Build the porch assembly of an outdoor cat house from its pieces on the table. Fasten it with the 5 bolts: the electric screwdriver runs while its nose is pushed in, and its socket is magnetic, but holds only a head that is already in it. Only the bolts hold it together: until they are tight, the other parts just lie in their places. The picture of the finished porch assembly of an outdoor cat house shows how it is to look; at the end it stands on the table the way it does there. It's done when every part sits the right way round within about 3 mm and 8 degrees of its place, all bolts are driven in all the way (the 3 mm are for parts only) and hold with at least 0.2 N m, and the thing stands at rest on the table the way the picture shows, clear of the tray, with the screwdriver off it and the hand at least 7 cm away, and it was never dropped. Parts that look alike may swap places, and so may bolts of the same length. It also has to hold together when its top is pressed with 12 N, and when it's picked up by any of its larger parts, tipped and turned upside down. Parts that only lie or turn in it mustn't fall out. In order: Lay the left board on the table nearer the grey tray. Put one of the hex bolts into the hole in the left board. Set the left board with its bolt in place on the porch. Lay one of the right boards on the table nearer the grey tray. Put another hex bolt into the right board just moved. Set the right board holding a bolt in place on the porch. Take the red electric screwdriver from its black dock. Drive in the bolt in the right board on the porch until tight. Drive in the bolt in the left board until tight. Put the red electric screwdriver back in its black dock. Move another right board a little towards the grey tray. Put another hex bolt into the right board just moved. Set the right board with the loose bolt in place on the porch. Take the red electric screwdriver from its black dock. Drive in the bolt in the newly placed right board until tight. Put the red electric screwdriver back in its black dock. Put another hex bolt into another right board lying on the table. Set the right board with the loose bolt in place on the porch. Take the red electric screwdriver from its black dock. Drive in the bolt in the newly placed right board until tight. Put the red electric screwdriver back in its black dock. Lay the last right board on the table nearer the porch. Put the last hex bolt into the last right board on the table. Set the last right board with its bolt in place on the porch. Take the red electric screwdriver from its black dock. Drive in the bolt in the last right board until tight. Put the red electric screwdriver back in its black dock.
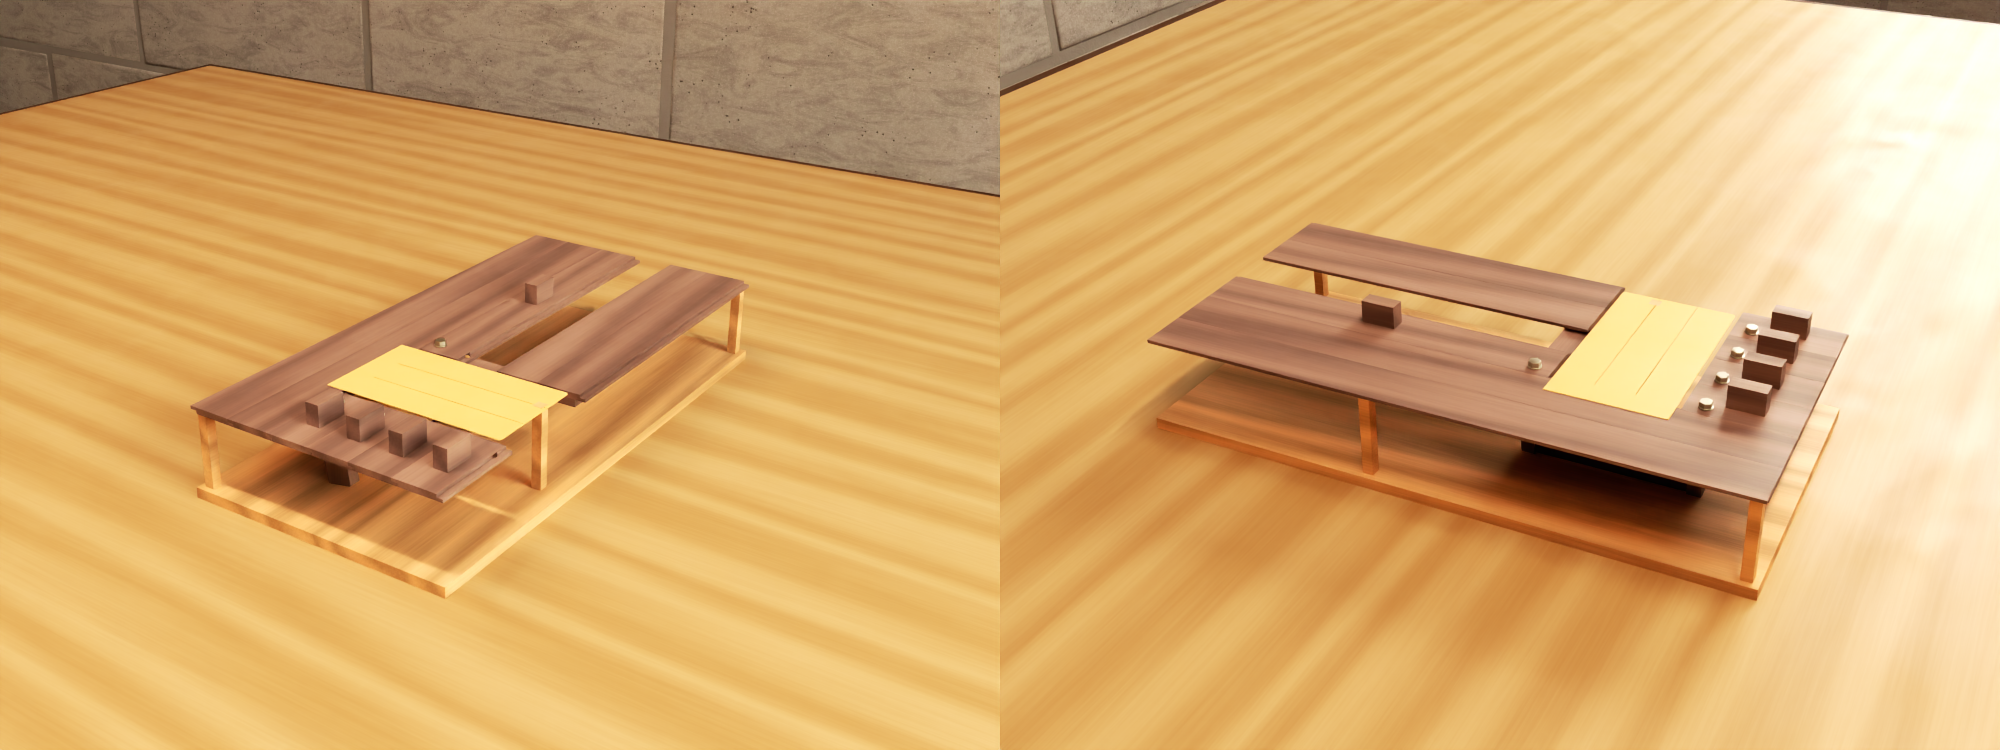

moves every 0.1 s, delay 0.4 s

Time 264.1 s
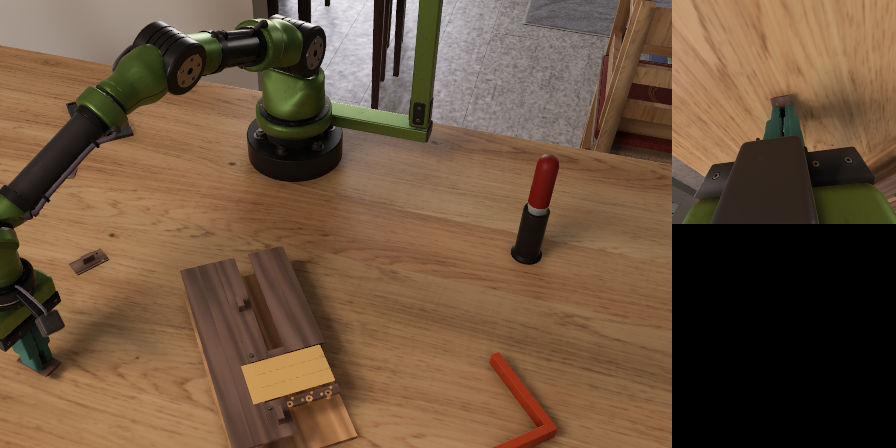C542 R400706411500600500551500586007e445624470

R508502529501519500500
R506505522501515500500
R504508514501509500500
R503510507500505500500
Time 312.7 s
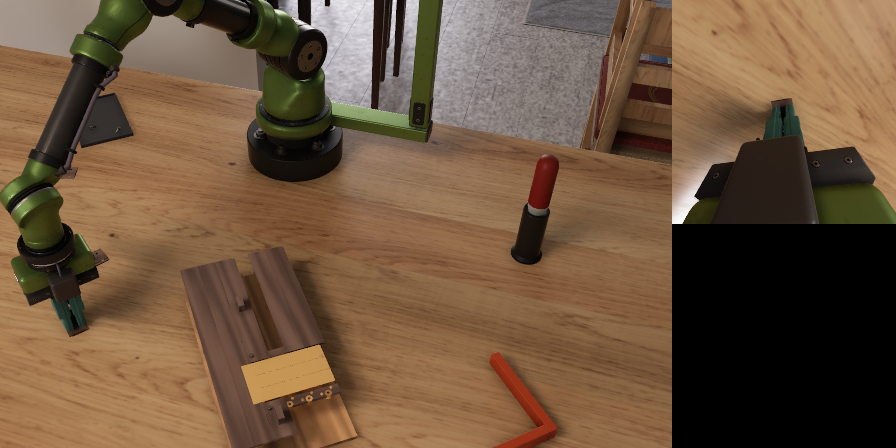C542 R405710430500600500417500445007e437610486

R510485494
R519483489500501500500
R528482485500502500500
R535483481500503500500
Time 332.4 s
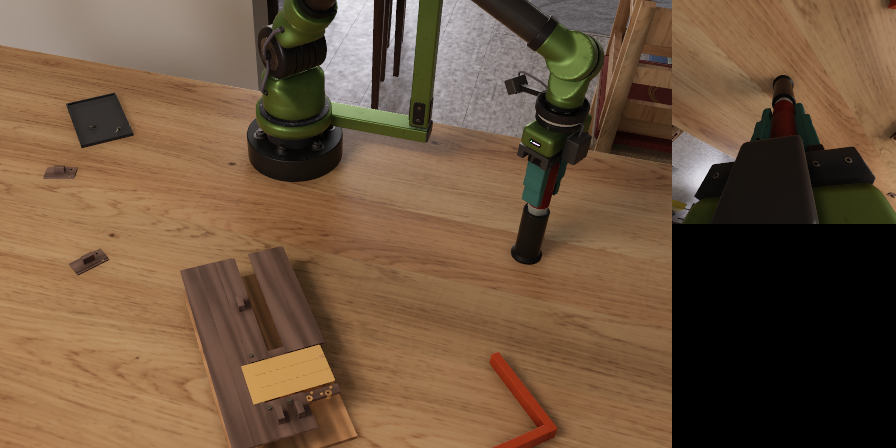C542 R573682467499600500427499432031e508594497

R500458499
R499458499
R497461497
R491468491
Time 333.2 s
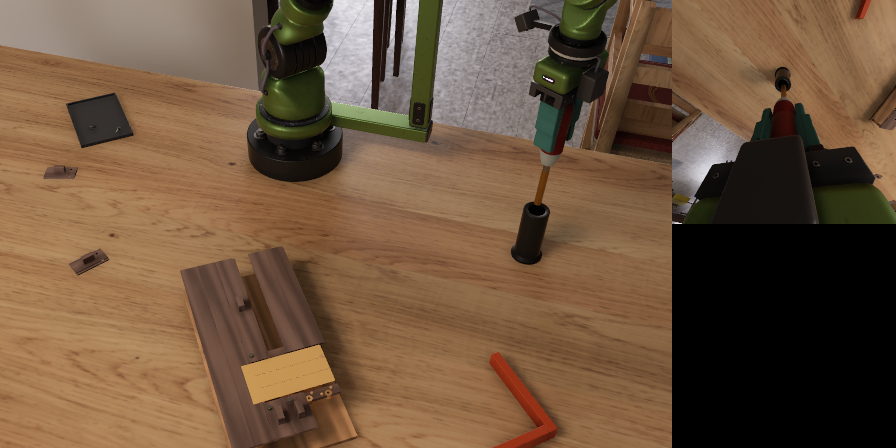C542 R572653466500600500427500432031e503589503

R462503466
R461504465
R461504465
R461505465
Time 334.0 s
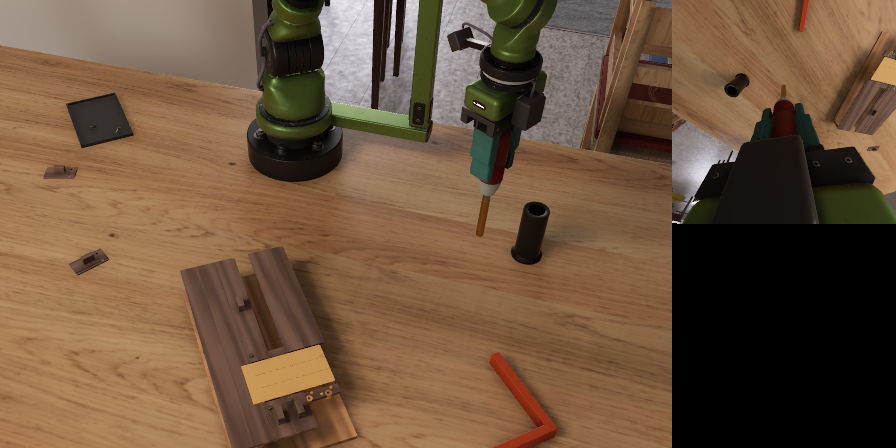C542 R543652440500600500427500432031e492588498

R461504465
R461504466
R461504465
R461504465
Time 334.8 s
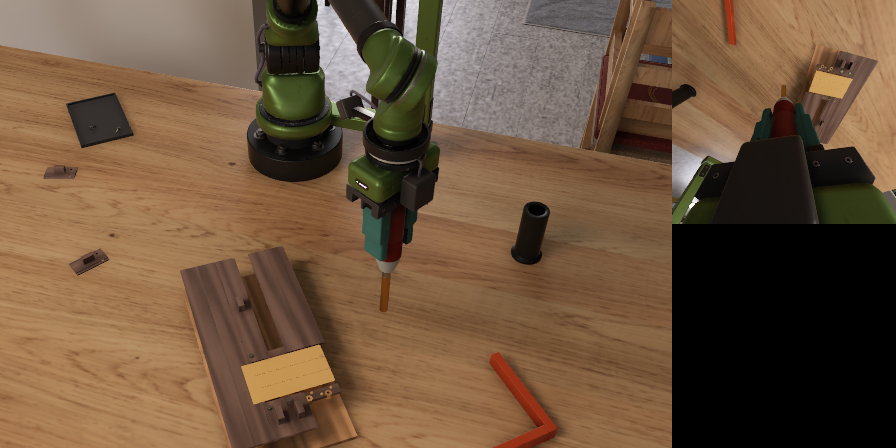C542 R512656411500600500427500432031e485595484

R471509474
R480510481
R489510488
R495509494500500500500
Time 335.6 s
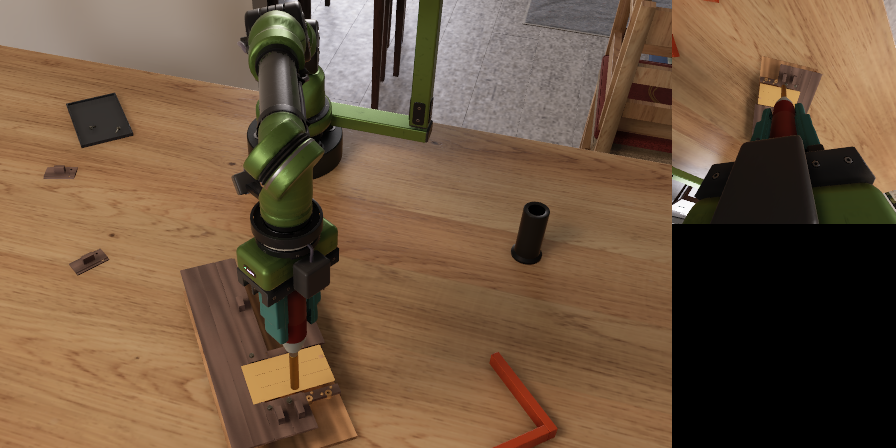C542 R486663388500600500427500432031e480618464

hold
hold
hold
hold
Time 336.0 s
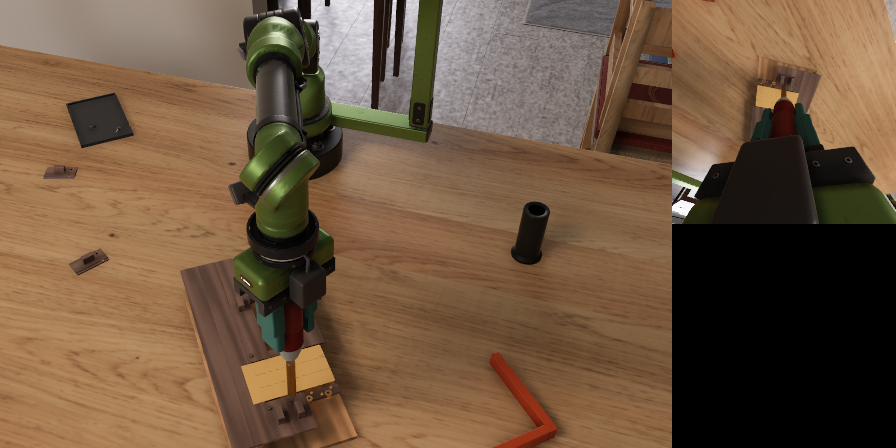C542 R486664387500600500427500432031e480618464

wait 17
R499501501
R499503502
R498505503
R497506503
R498506502
R500505501
R500505500
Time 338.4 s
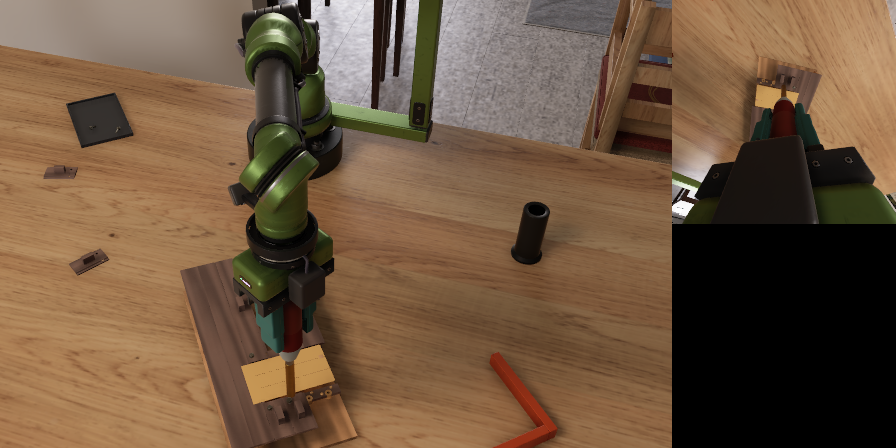C542 R485665388500600500427500432031e479617465

R500503500
R500503500
R500502500
R500503500
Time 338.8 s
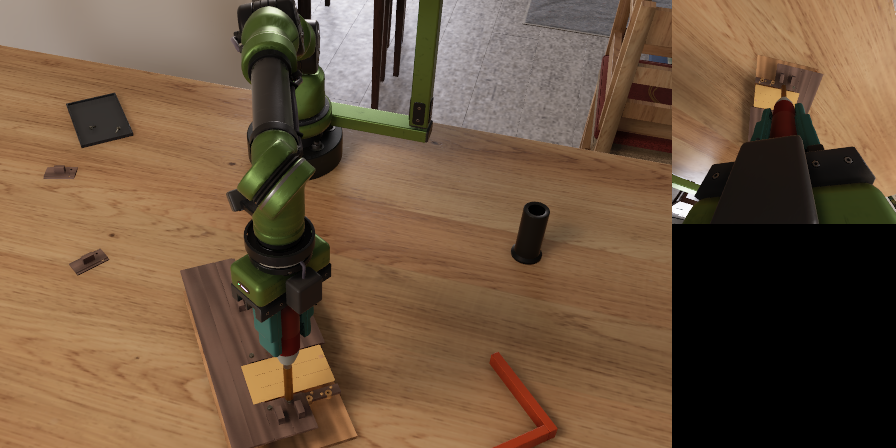C542 R485668389500600500427500432031e478615466

R500503501
R500504501
R500505501
R500506500
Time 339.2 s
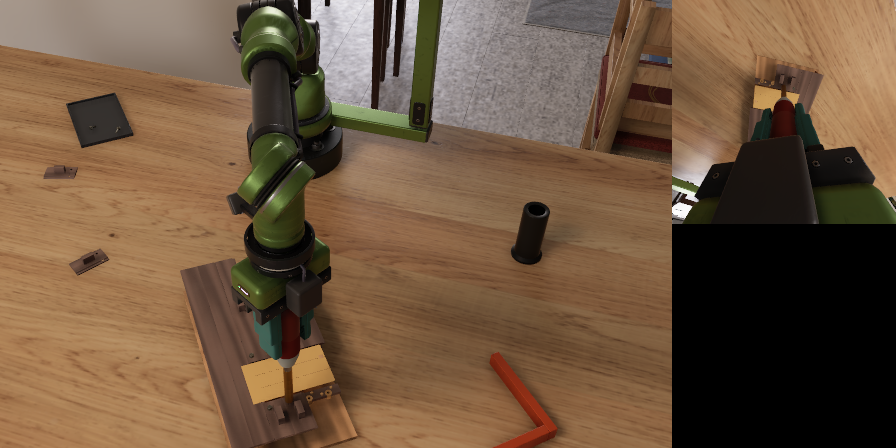C542 R485669389500600500427500432031e478615466

R500507500
hold
R500506501
hold
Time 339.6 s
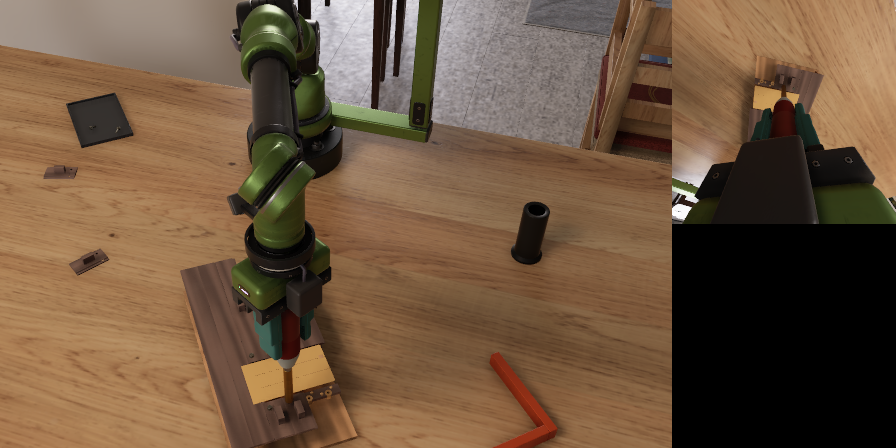C542 R485669389500600500427499432031e478614466

R500505500
hold
hold
hold
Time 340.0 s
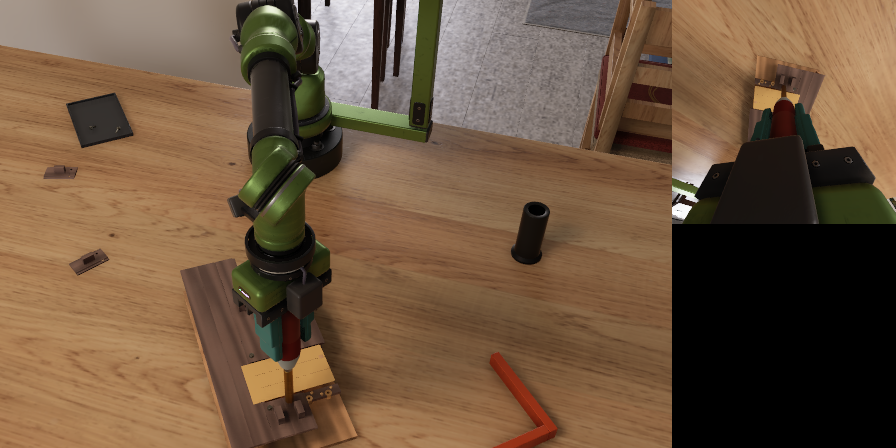C542 R485670389500600500427500432031e478614466

R500506500
hold
hold
hold
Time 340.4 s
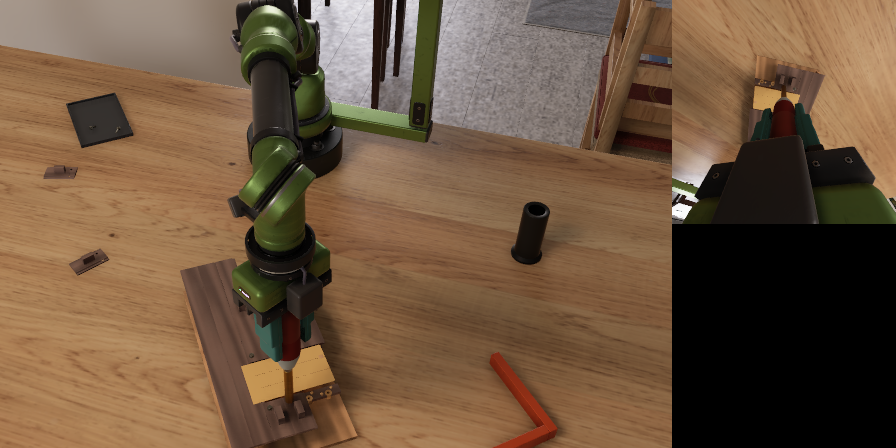C542 R485670389500600500427500432031e478614466

hold
hold
hold
hold
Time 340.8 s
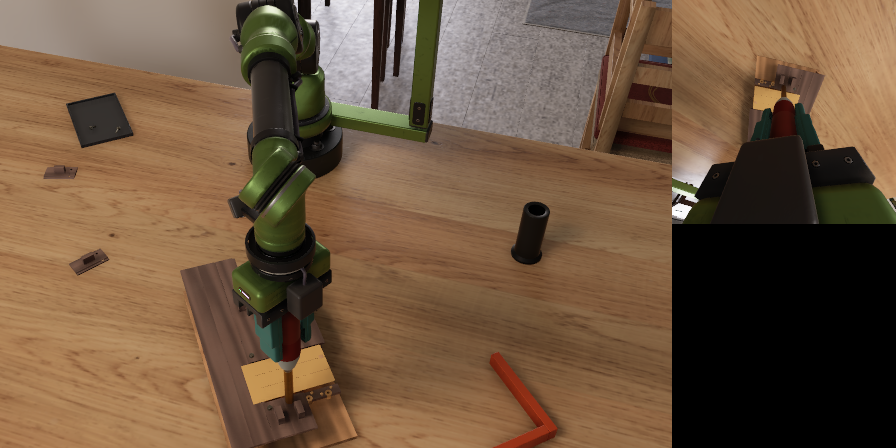C542 R485670389500600500427500432031e478614466

hold
hold
R500505500
hold
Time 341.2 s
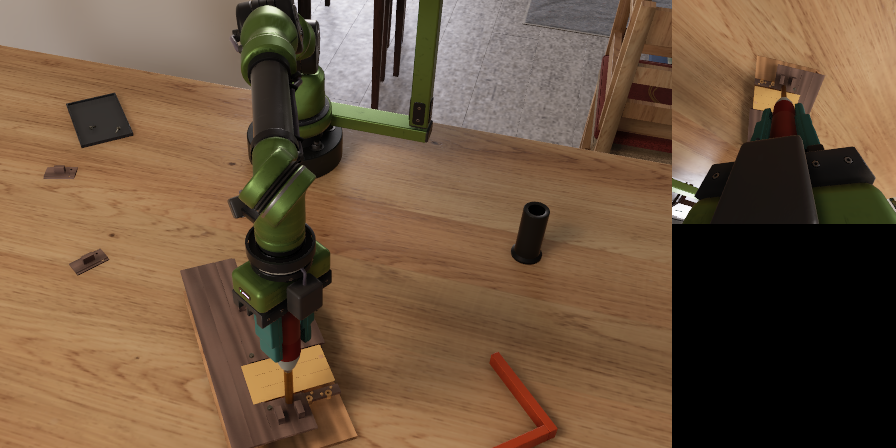C542 R485670389500600500427500432031e478614466

hold
R500506500
hold
hold
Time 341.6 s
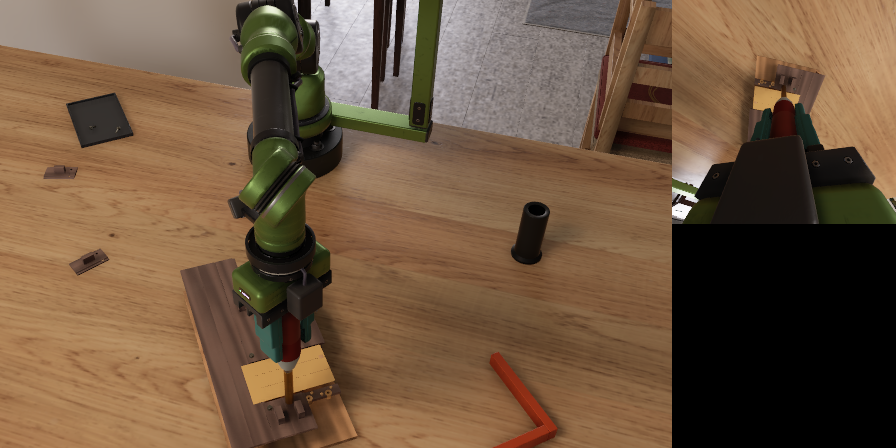C542 R485670389500600500427500432031e478614466

hold
hold
hold
hold
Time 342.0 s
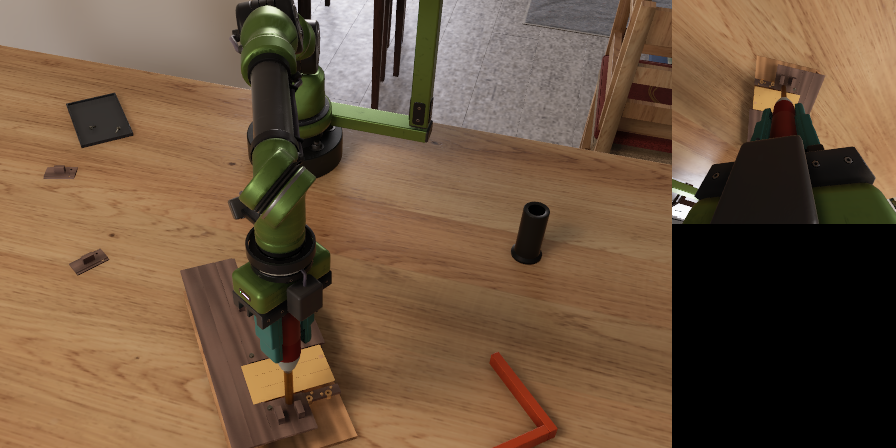C542 R485671389500600500427500432031e478614466

hold
R500505500
hold
hold
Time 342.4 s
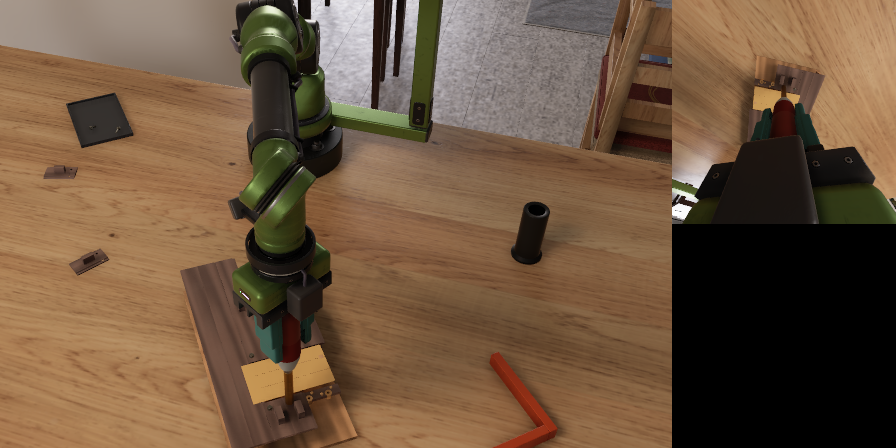C542 R485671389500600500427500432031e478614466

R500505500
hold
hold
R500505500
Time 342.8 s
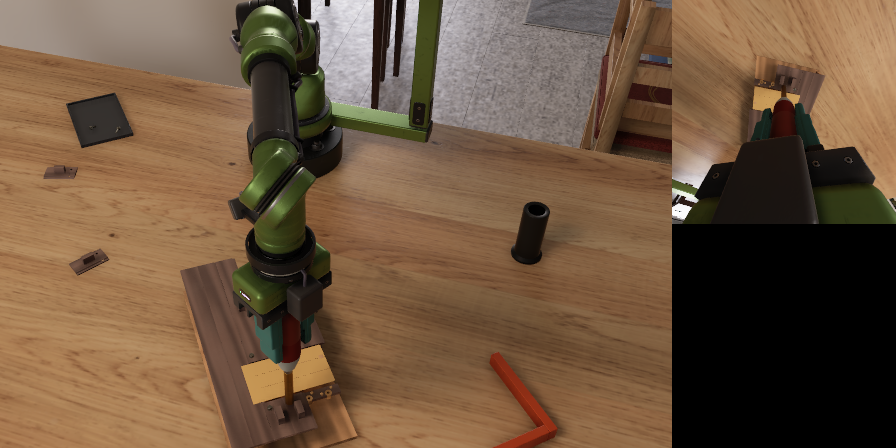C542 R485671389500600500427500432031e478614466

hold
hold
hold
hold
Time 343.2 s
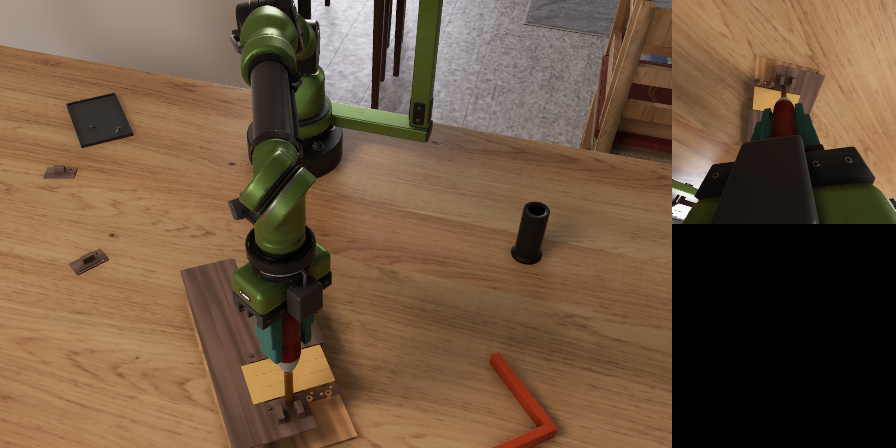C542 R485671389500600500427500432031e478614466

R500504500
R500501500
R500499500
R501498502498500502500
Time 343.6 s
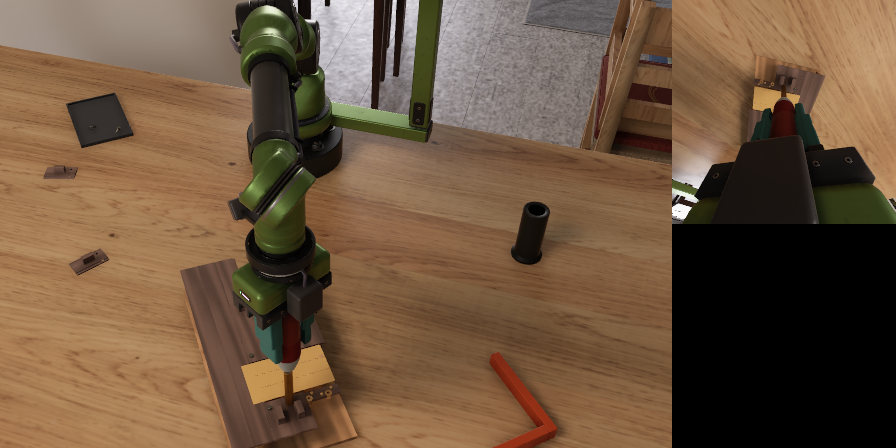C542 R485671389500600500427500432031e477614466

R504498505496500504500
R506498507493500506500
R507499509492500507500
R508499509491500507500
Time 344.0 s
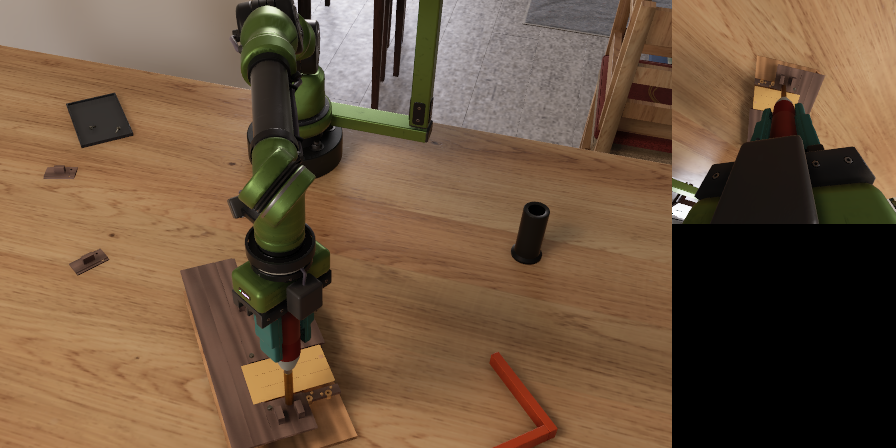C542 R485670389499600500427499432031e478614466

R508500509492501507500
R508500509492500508500
R507501509492500508500
R507502509492500508500
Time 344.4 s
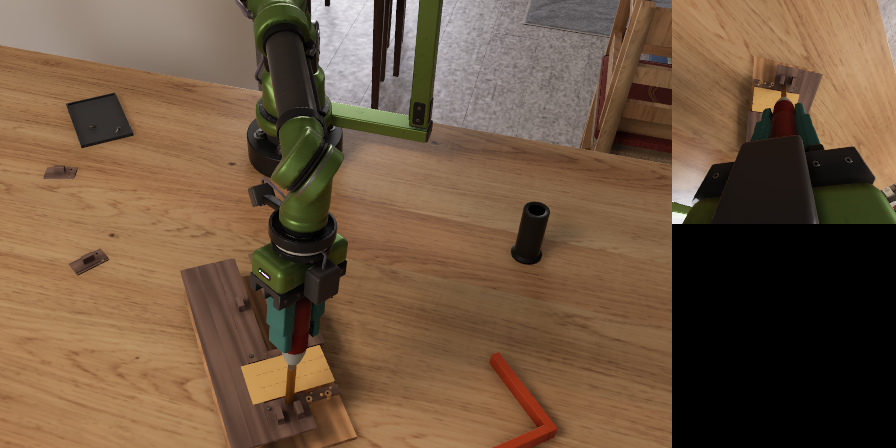C542 R488671392489598486428483433031e480603476

R507503509492500508500
R507503509492500507500
R506502508492501507500
R505501506494500505500
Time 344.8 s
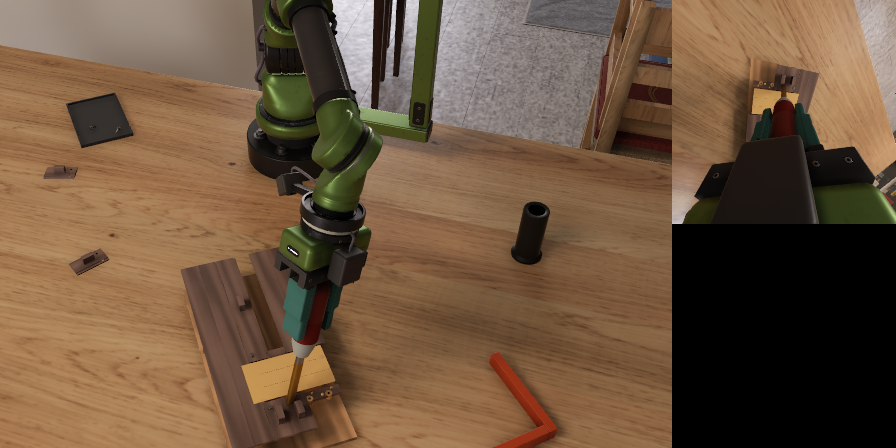C542 R491672396478594474431466436031e484596483

R503499504496500503500
R501497502
R500497501500500501500
hold
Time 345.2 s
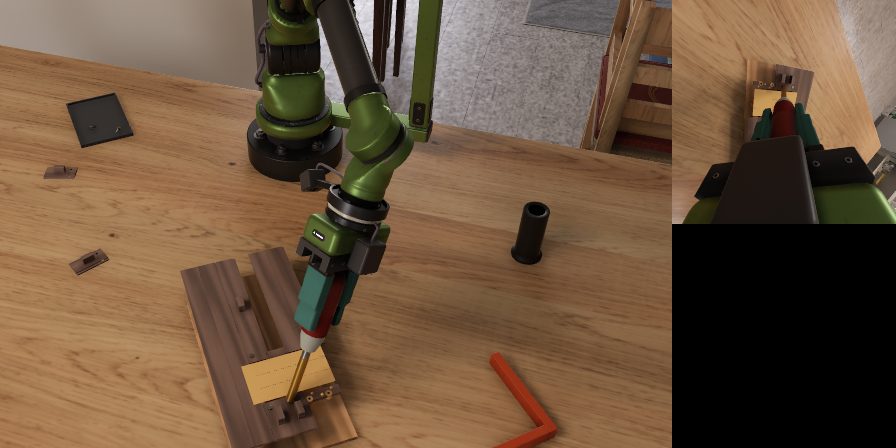C542 R493673399469588464434453441031e487593488

hold
R501499500
hold
hold
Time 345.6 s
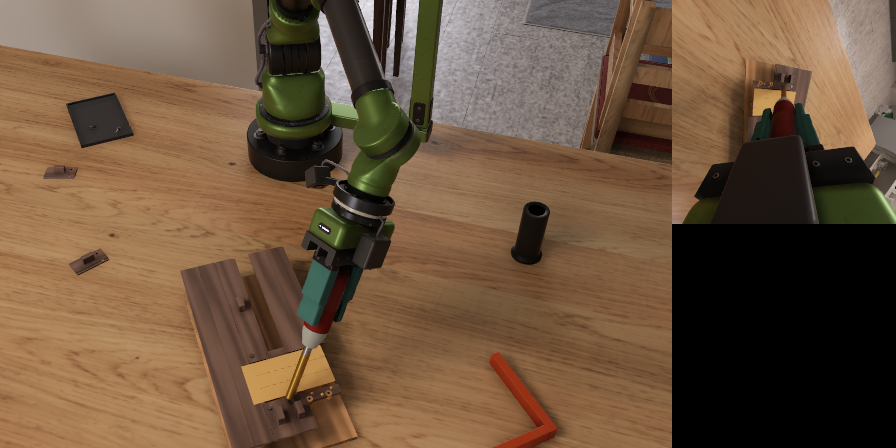C542 R494672400468587462435450442031e488592489

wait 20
R500498500
R500496500
R501491501
R503488503
R509486507500500498500
R516485512501500496500
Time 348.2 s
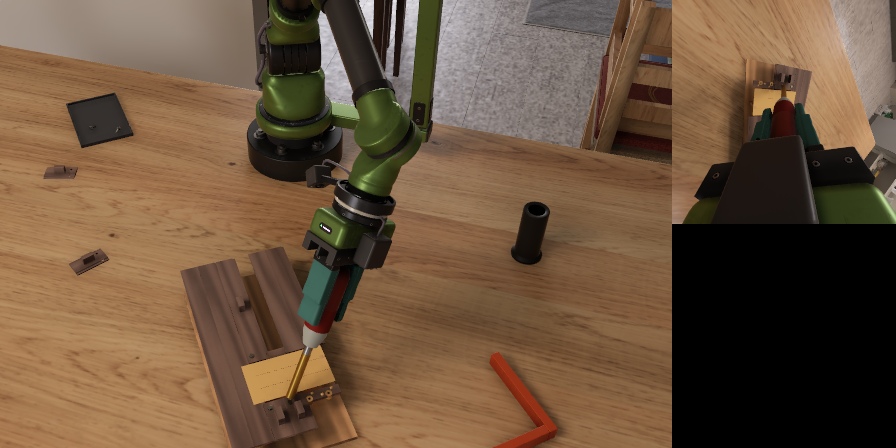C542 R494672400468587462435450442031e488592489

R526486520502499494500
R535487527502499493500
R539488532503499492500
R541489534504499492500
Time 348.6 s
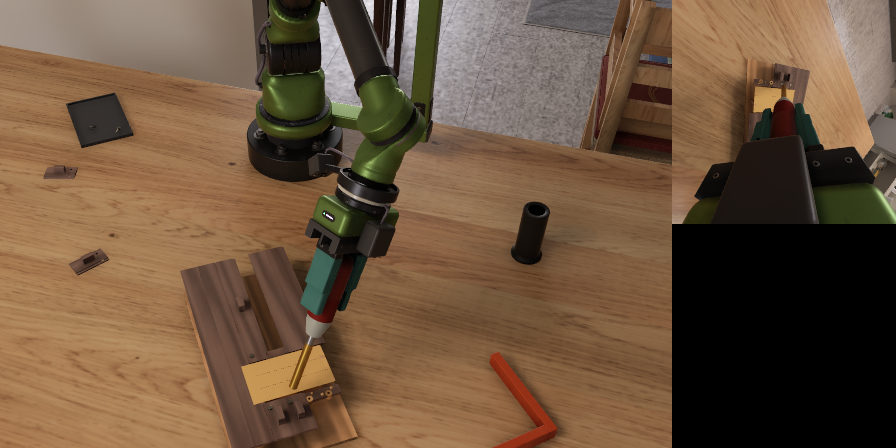C542 R495667401469587462435451442031e488591492

R541489535505499493500
R541488534505499493500
R541488533505499493500
R541489533506499494500
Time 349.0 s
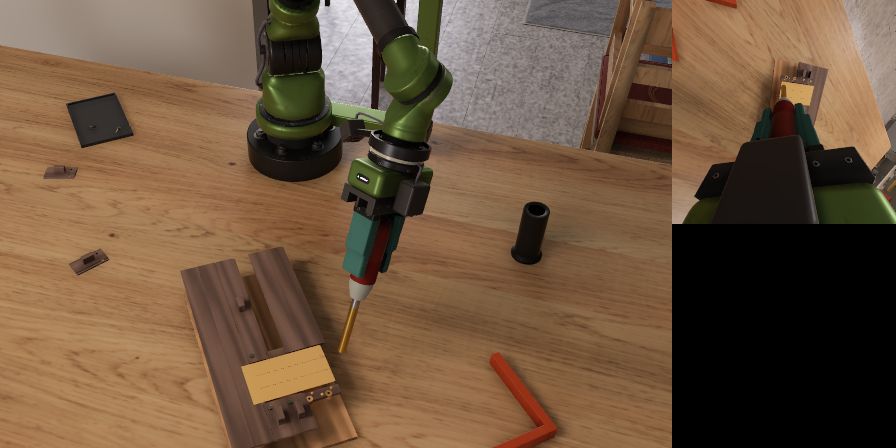C542 R509662412478591465431460440031e488587499

R541488533506500494500
R541488534507500495500
R539489534507500496500
R539490534507499496500
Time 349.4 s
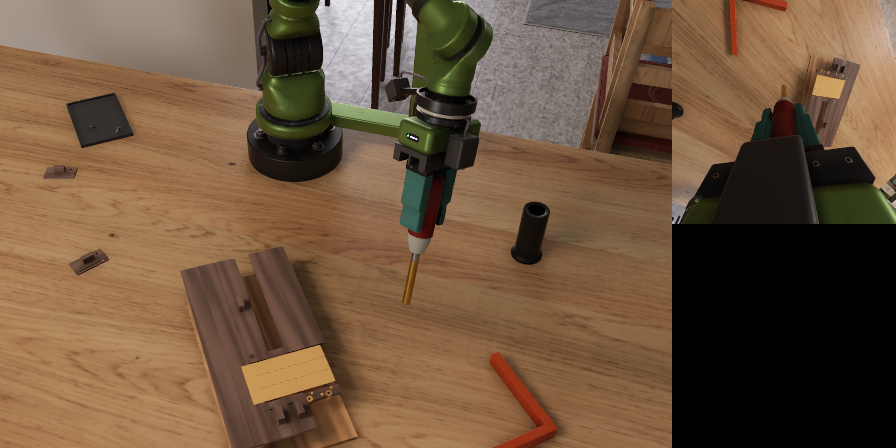C542 R529656429490596472428474436031e490584506

R539489534507500497500
R540488533508500497500
R539489533508500498500
R537490533507500499500
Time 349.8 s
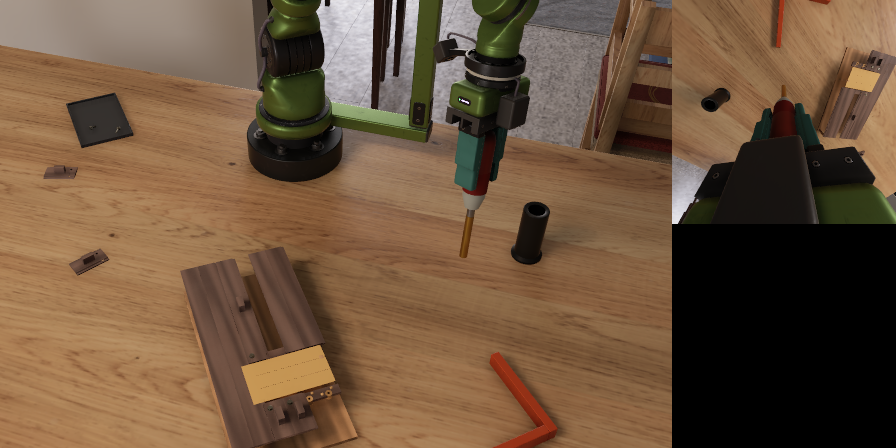C542 R546652444496598482427485433031e493584508

R532495529506500499500
R525503523505500499500
R516514514503500500500
R509522507
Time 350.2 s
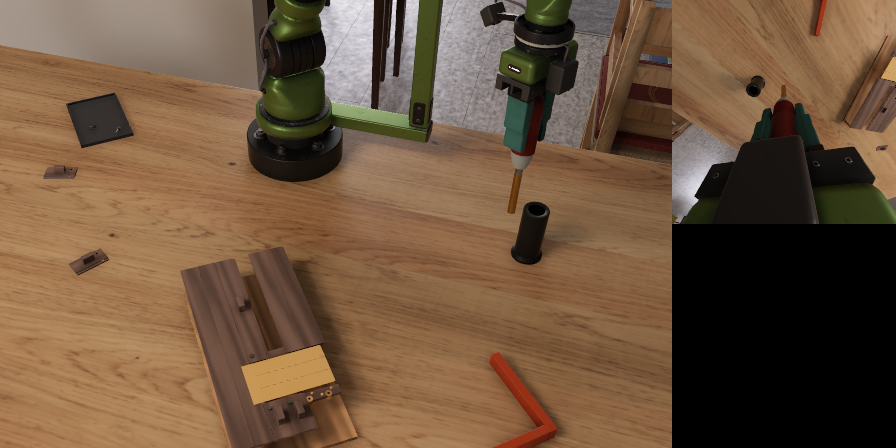C542 R561648456500600492427494432031e498586506

R503529503501500500500
R500533501
R499533500
R500531500
